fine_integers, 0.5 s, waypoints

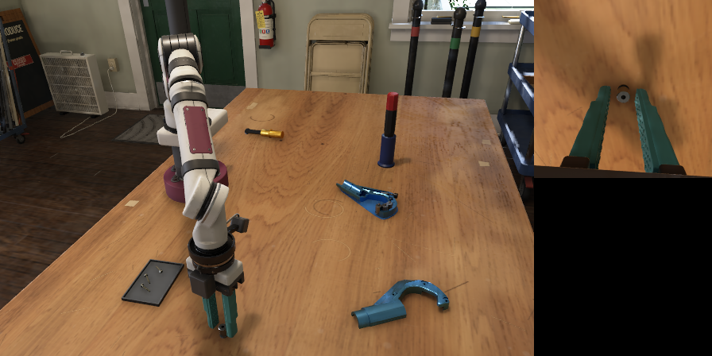R 262 -443 25, 0 -1 -100, 97 -25 0, 27. Camera 508 -885 581, -29 82 -49, 95 30 -5
26214,-44297,2535,24808,19242,-123,2721

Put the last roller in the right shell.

26205,-44331,2523,24803,19238,-124,21
